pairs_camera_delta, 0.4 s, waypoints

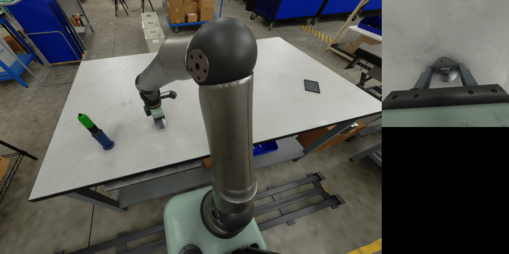R -150 -26 688, 4 58 81, 40 74 -55, 55. Base. Camera 548, 0 -60 -80

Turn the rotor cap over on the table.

position x=+0 y=+0 z=+1 rotation rx=-1.1 ry=-2.1 rz=+1.7 grip=-4
